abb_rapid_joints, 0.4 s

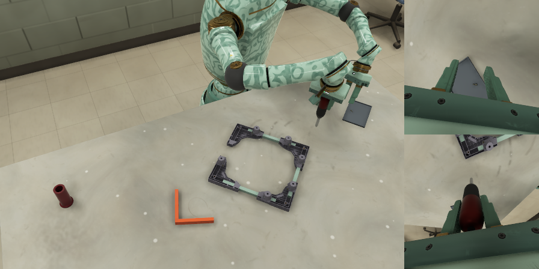R joints 111 49 -81 81 151 -121 -18, 562 -268 264, -5 29 -95, -99 -11 2, 32. L joints 88 26 -82 83 111 -75 123, 581 28 88, 7 -48 -87, -75 56 -37, 46. Torso joints 232. Base. Camera 774 -1205 1086, -41 51 -75, 78 63 0
T_ROB_R: MoveAbsJ [110.6,48.6,-80.8,81.2,150.7,-121.4,-17.7], vmax, fine, tool0;
T_ROB_R: g_MoveTo 31.6;
T_ROB_L: MoveAbsJ [88.2,26.2,-82.5,83.4,111.3,-74.5,123.4], vmax, fine, tool0;
T_ROB_L: g_MoveTo 46.0;
Set_torso [231.9];
Set_base [0.0,0.0,0.0];

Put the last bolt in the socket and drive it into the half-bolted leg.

T_ROB_R: MoveAbsJ [108.9,54.3,-77.8,77.5,150.9,-131.5,-35.5], vmax, fine, tool0;
T_ROB_R: g_MoveTo 0.0;
T_ROB_L: MoveAbsJ [90.7,17.4,-85.0,70.6,112.2,-89.5,96.3], vmax, fine, tool0;
Set_base [-0.1,0.0,0.0];
